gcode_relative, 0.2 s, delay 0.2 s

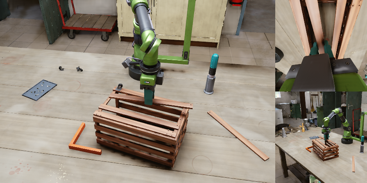R 460 87 194, 1 0 -100, 100 -7 1, 23. Camera 1207 174 805, -78 -14 -61, -16 99 -1

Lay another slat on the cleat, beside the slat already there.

G91 G1 X2.5 Y-5.5 Z-11.4 A0.1 B-0.2 C-2.3 S0.3
